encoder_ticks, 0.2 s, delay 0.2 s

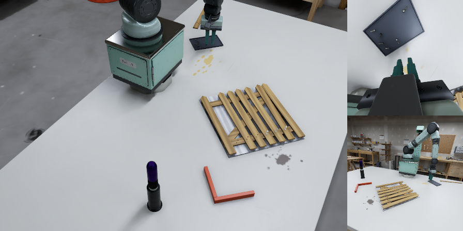R joints -66 46 4 127 -22 7 -24, 128 315 65, 0 1 -100, 91 42 0, 16. Camera 681 -920 958, -36 59 -72, 85 52 0
1298,2576,2093,3488,1799,2132,1771,16

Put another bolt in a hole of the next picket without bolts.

1232,2626,2127,3401,1743,2182,1716,14
